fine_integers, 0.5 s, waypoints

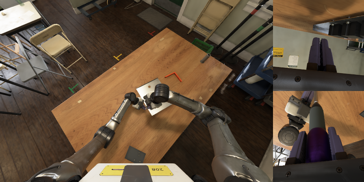R 354 -83 289, -9 23 -97, -95 -33 1, 36. L 369 -66 71, -40 -68 -62, 86 -51 0, 2. Base. Head 0 69. Camera 216 0 883, 36 0 -93, 0 -100 0
35433,-8328,28912,-24310,17350,3171,3599,36907,-6643,7065,21652,12379,-10475,168,0,0,0,19,12000

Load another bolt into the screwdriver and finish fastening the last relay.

36169,-7907,28129,-24349,17311,3146,10,36983,-6597,7094,21652,12379,-10473,10,75,-17,-6,161,12000
